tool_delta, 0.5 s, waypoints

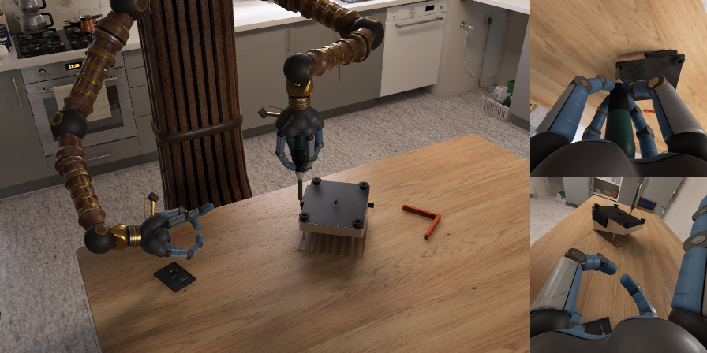R -220 913 1225, 90 24 38, 23 48 -85, 15, tips 0 -17 163, 144 0 159, 0 18 163, -146 0 158. L 71 750 1322, 0 100 0, -41 0 91, 25, tips 0 22 178, 23 0 178, 0 -23 178, -22 -1 178. Base. Camera 1832, -2 51 86, 100 4 0

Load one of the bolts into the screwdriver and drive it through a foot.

R483505488486478534501t500500500i501500499m500500500r500500500 L485495517499500498485t501479487i466498477m500537475r535500476 B500500500
